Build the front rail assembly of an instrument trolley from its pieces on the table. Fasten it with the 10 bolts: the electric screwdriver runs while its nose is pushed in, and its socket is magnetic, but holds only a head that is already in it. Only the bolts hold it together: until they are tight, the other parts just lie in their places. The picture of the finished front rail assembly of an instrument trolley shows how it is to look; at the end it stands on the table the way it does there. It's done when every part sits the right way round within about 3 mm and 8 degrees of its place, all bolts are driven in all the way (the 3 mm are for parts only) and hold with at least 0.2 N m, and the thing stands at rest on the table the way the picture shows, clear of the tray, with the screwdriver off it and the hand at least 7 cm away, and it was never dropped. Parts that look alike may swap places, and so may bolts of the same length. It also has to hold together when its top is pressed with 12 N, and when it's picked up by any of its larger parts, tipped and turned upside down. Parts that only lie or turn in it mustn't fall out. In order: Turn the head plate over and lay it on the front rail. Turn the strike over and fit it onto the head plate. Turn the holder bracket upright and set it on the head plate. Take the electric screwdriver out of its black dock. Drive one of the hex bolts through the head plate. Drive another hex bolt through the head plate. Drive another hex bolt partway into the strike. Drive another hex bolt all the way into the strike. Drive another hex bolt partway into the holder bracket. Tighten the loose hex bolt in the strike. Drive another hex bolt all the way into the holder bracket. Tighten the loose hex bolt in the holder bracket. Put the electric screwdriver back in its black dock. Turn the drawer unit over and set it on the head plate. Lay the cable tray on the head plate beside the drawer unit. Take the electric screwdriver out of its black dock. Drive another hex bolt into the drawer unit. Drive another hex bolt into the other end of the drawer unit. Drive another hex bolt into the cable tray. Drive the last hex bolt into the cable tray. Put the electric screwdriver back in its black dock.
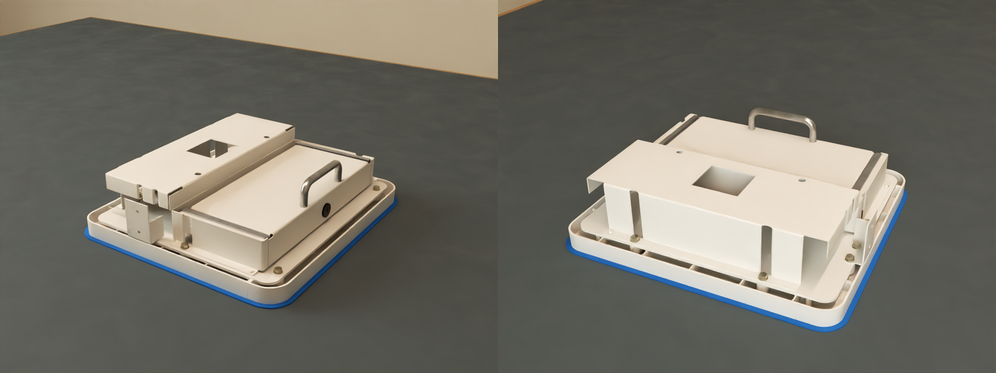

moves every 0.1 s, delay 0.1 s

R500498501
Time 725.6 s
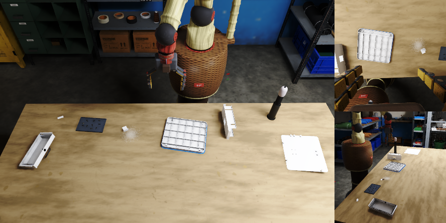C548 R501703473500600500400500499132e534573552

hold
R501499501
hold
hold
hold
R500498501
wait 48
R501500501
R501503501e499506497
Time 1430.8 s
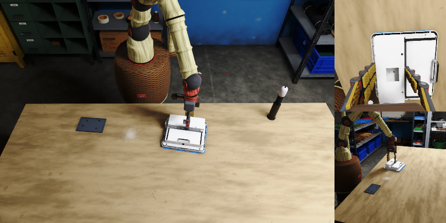C548 R530762473501600500483500401071e494612531

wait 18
R499499501
R498501501501500500500
R499502501
R499501501500500500500
R499501502
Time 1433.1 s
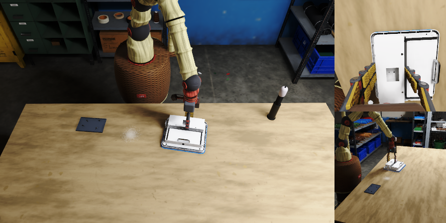C548 R530764473501600501483501401071e495613530

R499498501
R499497501
hold
hold
hold
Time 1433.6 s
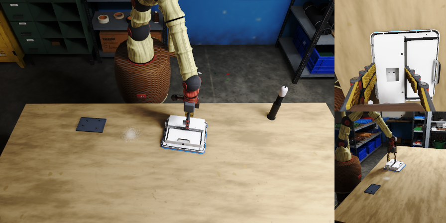C548 R530764473501600500483501401071e495613530

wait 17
R499499501500500500514
R499499502500500500513
hold
hold
hold
hold
R500498500
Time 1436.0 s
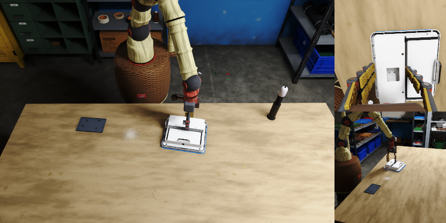C548 R530764473501600500483501401084e495613530

hold
hold
hold
hold
hold
hold
R499498501
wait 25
R499494501
R499485501
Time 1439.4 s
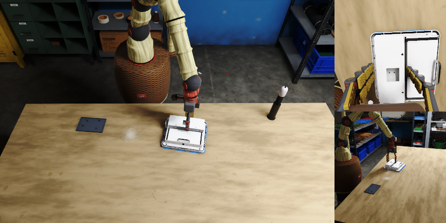C548 R530764473501600500483501401085e495613530

R506478501500499499497
R519477503501497497500
R533479505502495494492
R543481507503494492500
R547482508503493491488
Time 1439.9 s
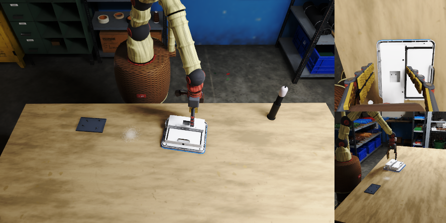C548 R538755474506600502487503401084e495610534

R549484510502493491500
R550484510502493491497
R551484510502493490500
R551483508502493490500
R550484508502493490500
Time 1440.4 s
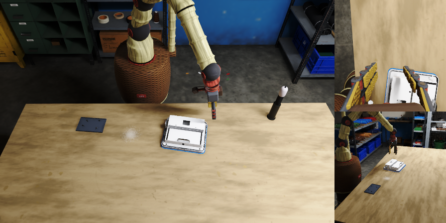C548 R564747479520598508500508400068e501610537

R550484507502493489496
R550485507501493489500
R552484507501493489500
R553484509501493489500
R553483509500493489500
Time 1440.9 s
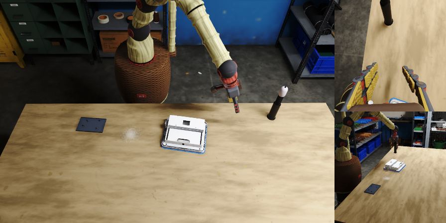C548 R592739483535593514515509402064e509614536

R551484509500493489500
R550484509500494489500
R549484508500494489500
R548483507499494489500
R545484506499494490500
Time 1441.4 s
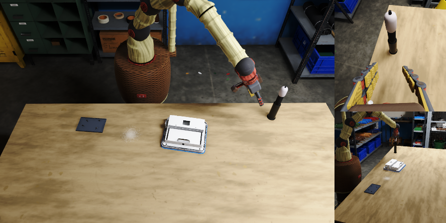C548 R619731487548585520529506404065e518620536

R539487506500495491500
R529490506500497493500
R518493504499499495500
hold
R501497501500500498500
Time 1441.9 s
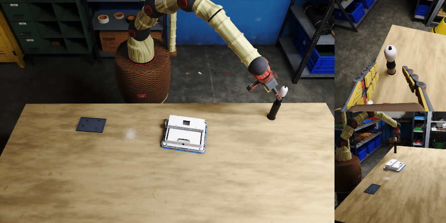C548 R638726490557579523536501407065e524626535

R499498501
hold
hold
hold
hold
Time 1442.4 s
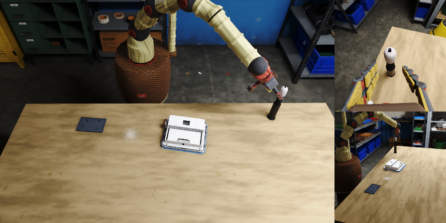C548 R639726490558578523536501407065e525626535

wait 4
R499499501500500500496
R504504503
R509511505500500500492
R513517507
R514518506500500500492
R513517506
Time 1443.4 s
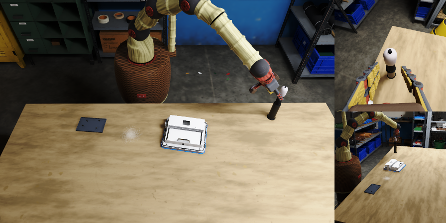C548 R642731492558578524536501407057e528630535

R512517506
R511515506
R510513505
R506506503
R501502502499500500503
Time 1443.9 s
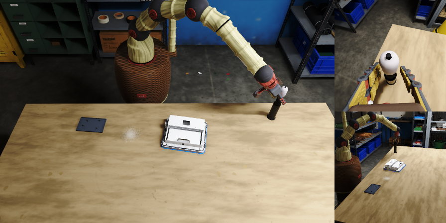C548 R650740494558578524537501407052e534637534

hold
hold
hold
R499498501500500500494
hold
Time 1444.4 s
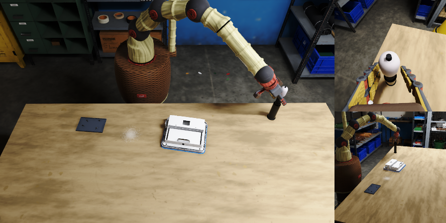C548 R650741494558578523537501407056e534638534

hold
R499498502500500499505
hold
hold
R498497501500500500460
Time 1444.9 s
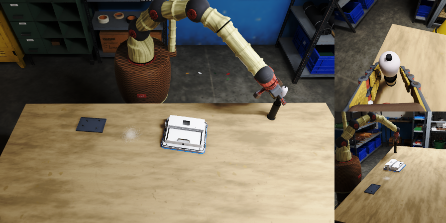C548 R650742494558578523537501407050e534638534

R498497501500500500460
R499498501500500500460
R499498501
R499498501500500500460
R499498501500500500467
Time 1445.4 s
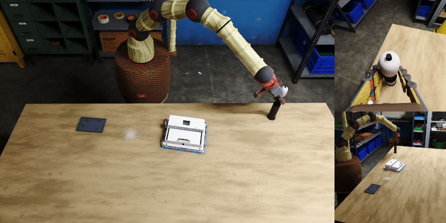C548 R650741494558578524537501407033e534638534

R499498501
hold
hold
hold
hold
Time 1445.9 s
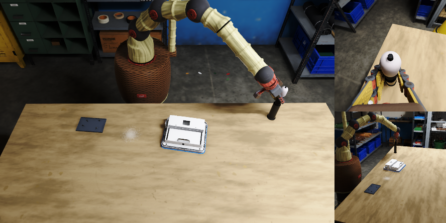C548 R650741494558578524537501407029e534638534

hold
hold
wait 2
R499497501
R499491501
R499481501
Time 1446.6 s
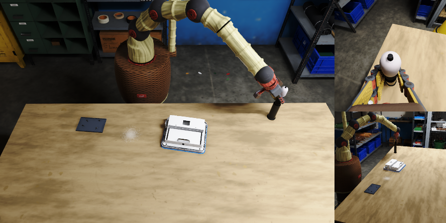C548 R650741494558578524537501407029e534637534

R499468501
R498459502
R497457502
R498457501
R499459501
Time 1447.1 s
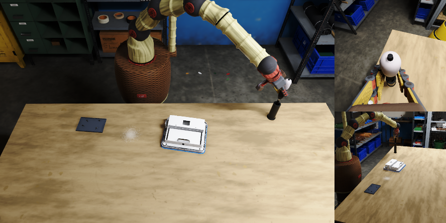C548 R650726495558578523536501407029e531630536

R500459500
R499466501
R499474501
R499485500
hold
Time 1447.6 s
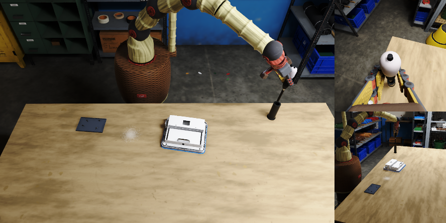C548 R650709494558578523536501407029e528625539

R498498501
hold
hold
hold
hold
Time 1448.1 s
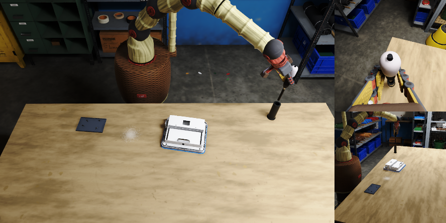C548 R650708494558578523536501407029e528624539

R499497501
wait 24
R496498500501501501500
R489499496504504503500
R480501491507509505500
R468502485511514508500
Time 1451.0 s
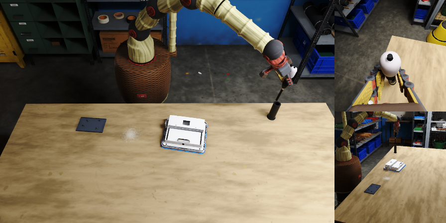C548 R647709493556579524532506406029e527624538

R460504482513517511500
R456506479514518512500
R454510479513519513500
R453511479513520513500
R451511480513520514500
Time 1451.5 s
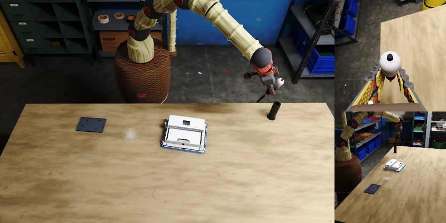C548 R624714481547584526492533406029e519621532

R449511481512520514500
R448512481511520514500
R447513483510520513500
R446514485510520513500
R446514486509519513500
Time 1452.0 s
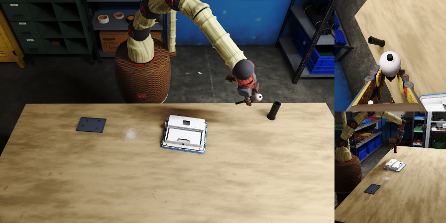C548 R600721471537588528454544423029e512620527

R447512487508519513500
R447512489508519513500
R446512490508518513500
R445511491507518513500
R444509491506518513500
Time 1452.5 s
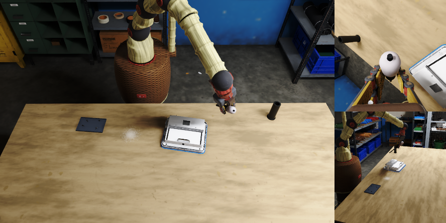C548 R572729464527591531422539451029e503619523

R443508494506518513500
R443507496505518513500
R443507498505518513500
R443507499504518513500
R442506499504518513500
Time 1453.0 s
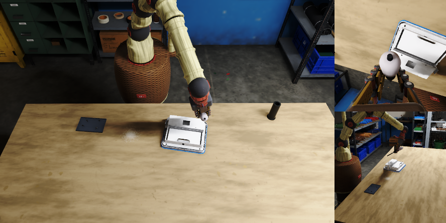C548 R542734460517593532404523485029e493616520

R442504500504518513500
R442503500504519513500
R442503500503518513500
R442501502502518514500
R442500504502518514500
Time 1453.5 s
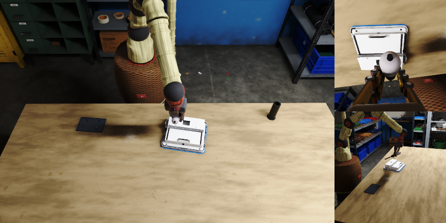C548 R512737459507594534402500519029e482614519

R443498505502518514500
R442499506502519514500
R441498506501519515500
R441497507500519515500
R442496507500519515500
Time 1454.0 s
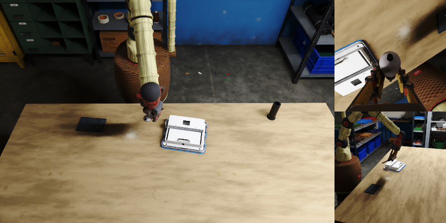C548 R482738461496593536418476552029e471611520

R443496509500519515500e483498496
R443495510499520516500
R444494511498520516500
R444494514498520516500
R445493515498521517500
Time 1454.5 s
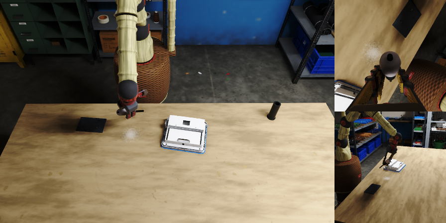C548 R452737465484591537451460578029e461608522

R446492514497521517500
R448492514497521518500
R449491515496521518500
R452491516495521518500
R455492516494520518500
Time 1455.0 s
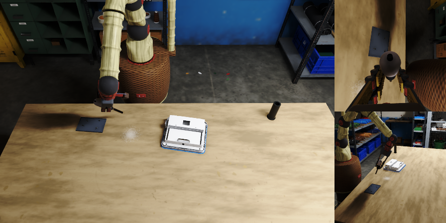C548 R423733472472587540498458591029e453606526

R457494516494520518500
R459495515494520518500
R461496514493520518500
R462496513492519518500
R464497513492519518500
